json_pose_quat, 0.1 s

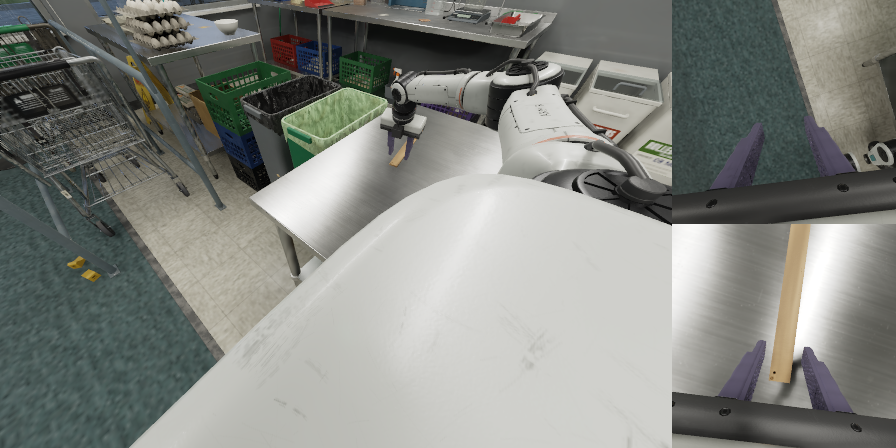R 421 -755 33, 6 -34 -94, -99 -17 0, 50. L 514 329 256, 20 -4 -98, -18 -98 0, 56. Base. Head -49 51. Camera 120 -58 508, 41 -48 -78, -75 -66 0
{"right": {"position": [0.421, -0.755, 0.033], "rotation": [0.113, 0.752, -0.636, 0.132], "gripper": 0.050}, "left": {"position": [0.514, 0.329, 0.256], "rotation": [0.009, 0.991, -0.089, 0.103], "gripper": 0.056}, "base": [0.000, 0.000, 0.000], "head": [-0.854, 0.888]}

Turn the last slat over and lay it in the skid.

{"right": {"position": [0.421, -0.754, 0.019], "rotation": [0.112, 0.752, -0.636, 0.133]}, "left": {"position": [0.514, 0.329, 0.255]}}
